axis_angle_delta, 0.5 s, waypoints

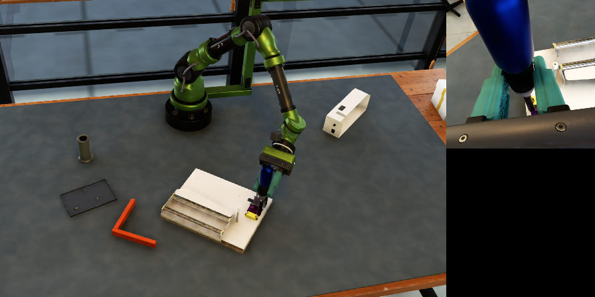R 512 119 136, 70 -57 -43, -64 -77 0, 30. Camera 1477 -307 1243, -70 21 -68, 23 97 7

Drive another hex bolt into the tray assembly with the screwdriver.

position: 0.0 -0.1 -0.1; rotation: -0.63 -0.78 0.01 0.1; gripper: 2.0
